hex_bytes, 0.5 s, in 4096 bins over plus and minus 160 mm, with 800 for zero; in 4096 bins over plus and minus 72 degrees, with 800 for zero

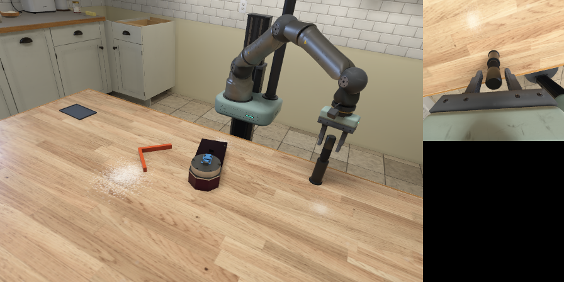R 436 457 757, 1 100 -1, -79 1 61, 50. Base. Camera 617, 4 53 85, 100 -8 0

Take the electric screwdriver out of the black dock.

7FA7FA9068008008008BD800800800
